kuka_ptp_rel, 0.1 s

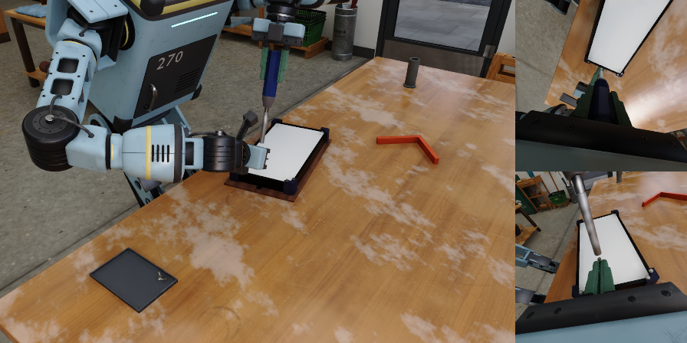R joints 88 52 -78 101 -49 53 -79, 456 -109 91, -16 87 -47, 98 18 0, 2. L joints 126 17 -80 103 98 -81 20, 445 -44 267, 6 -33 -94, 92 37 -7, 30. Torso joints 383. Base. Camera 1008 -854 645, -50 67 -55, 80 60 0

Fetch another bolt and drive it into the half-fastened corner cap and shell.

R: PTP_REL {A1 0.29, A2 0.13, A3 0.17, A4 0.15, A5 0.07, A6 0.23, A7 0.35}
R: GRIP(0.0)
L: GRIP(0.0)
